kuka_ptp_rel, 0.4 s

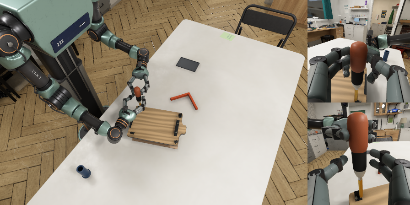R joints 6 -3 65 86 -93 -19, 403 22 214, -8 100 1, 100 8 0, 44, tips 0 -31 146, 12 29 147, -12 30 146. L joints -19 2 102 91 -65 -6, 401 33 264, 41 -91 -6, -91 -41 0, 27, tips 0 22 145, 12 -23 146, -12 -23 146. Torso joints 869. Base. Camera 826 -446 1088, -32 46 -83, 86 50 -5

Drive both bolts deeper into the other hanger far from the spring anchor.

R: PTP_REL {A1 0.35, A2 0.01, A3 -1.29, A4 -0.04, A5 0.08, A6 -0.93}
R: GRIP(36.8)
R: SET_thumb({thumb_x 0.0, thumb_y 5.7, thumb_z 0.0})
R: SET_index({index_x 0.0, index_y -5.4, index_z 0.3})
R: SET_middle({middle_x 0.0, middle_y -5.5, middle_z 0.3})
L: PTP_REL {A1 0.19, A2 0.08, A3 -0.90, A4 0.41, A5 -0.01, A6 -0.77}
L: GRIP(13.0)
